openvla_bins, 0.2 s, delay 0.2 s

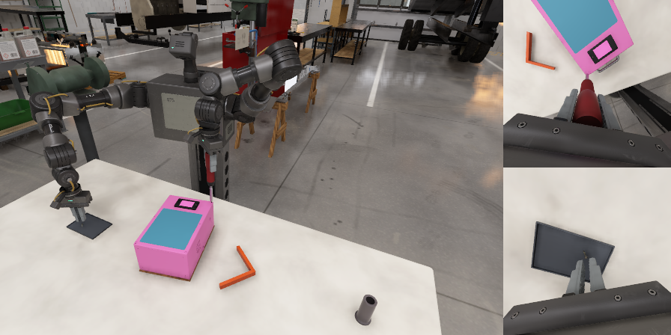R -692 204 1138, -5 85 52, -99 2 -12, 10. L -149 -7 1018, -5 85 52, -51 -47 72, 35. Base. Camera 838, 4 -85 -53

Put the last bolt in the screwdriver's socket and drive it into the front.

128 128 126 124 201 173 23 128 129 128 128 128 128 51 128 128 128
